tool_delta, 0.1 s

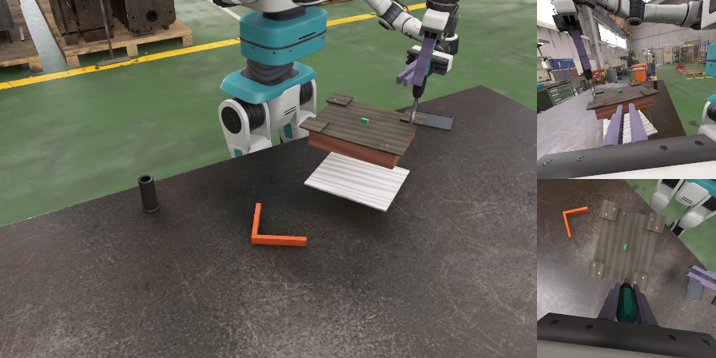R 361 476 1059, -8 100 3, 41 1 91, 27. L 392 582 1276, -69 14 -71, -72 0 69, 13. Base. Camera 802, 0 59 81, 100 0 0

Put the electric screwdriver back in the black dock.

R502500482500500500473 L500500500500500500500 B500500500
